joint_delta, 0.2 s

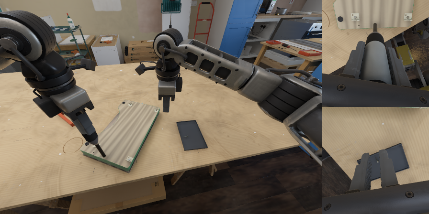R joints 82 8 -72 82 -101 105 -20, 455 9 159, 0 0 -100, 100 1 0, 14. L joints 95 63 -76 131 -76 101 39, 317 218 203, 0 -3 -100, -50 -86 2, 32. Torso joints 337. Base. Head 4 42. Camera 123 5 457, 74 5 -67, 7 -100 0

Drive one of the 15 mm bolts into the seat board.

R500499500498500500499500 L502497498503492507505468 B500500500 E499500
